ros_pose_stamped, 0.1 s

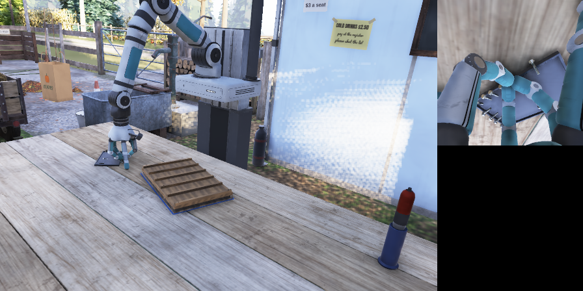R 528 -21 767, 0 0 -100, 73 -69 0, 1, tips 0 -6 132, 107 -35 135, 6 7 134, -7 6 134, -102 -33 138. Base. Camera 1206 1059 1293, -72 -60 -34, -65 75 5
pose: {position: {x: 0.5283, y: -0.0208, z: 0.7674}, orientation: {x: 0.918, y: 0.396, z: 0.001, w: 0.001}}
gripper: {position: 0.0005}
thumb: {thumb_x: 0.0000, thumb_y: -0.0062, thumb_z: 0.1317}
index: {index_x: 0.1065, index_y: -0.0345, index_z: 0.1349}
middle: {middle_x: 0.0059, middle_y: 0.0065, middle_z: 0.1337}
ring: {ring_x: -0.0075, ring_y: 0.0064, ring_z: 0.1336}
little: {little_x: -0.1020, little_y: -0.0330, little_z: 0.1376}
base: {forward: 0.0000, left: 0.0000, turn_left: 0.000}

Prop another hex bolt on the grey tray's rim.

pose: {position: {x: 0.5281, y: -0.0207, z: 0.7665}, orientation: {x: 0.918, y: 0.396, z: 0.001, w: 0.001}}
gripper: {position: 0.0000}
thumb: {thumb_x: 0.0000, thumb_y: -0.0055, thumb_z: 0.1314}
index: {index_x: 0.1068, index_y: -0.0345, index_z: 0.1349}
middle: {middle_x: 0.0054, middle_y: 0.0070, middle_z: 0.1331}
ring: {ring_x: -0.0070, ring_y: 0.0069, ring_z: 0.1331}
base: {forward: -0.0001, left: 0.0001, turn_left: 0.000}
